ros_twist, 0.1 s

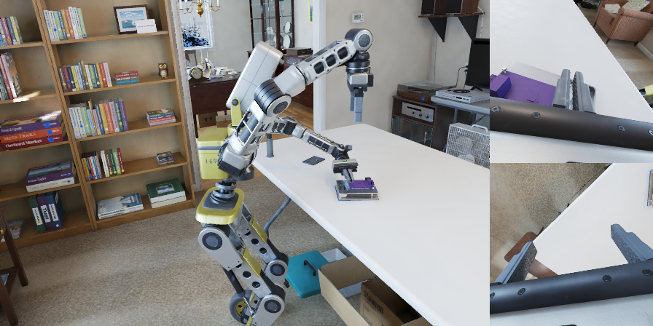R 442 -232 1277, 0 0 -100, 0 100 0, 110. L 479 229 841, 19 -93 -30, -98 -20 1, 6. Base. Camera 316 -1383 1580, -18 91 -37, 98 16 -8

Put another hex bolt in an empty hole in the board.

right_twist: {linear: {x: 0.000, y: 0.000, z: 0.000}, angular: {x: 0.00, y: 0.00, z: 0.00}}
right_gripper: {position: 0.110}
left_twist: {linear: {x: 0.004, y: -0.001, z: -0.040}, angular: {x: 0.00, y: 0.00, z: 0.00}}
left_gripper: {position: 0.003}
cmd_vel: {linear: {x: 0.000, y: 0.000}, angular: {z: 0.00}}
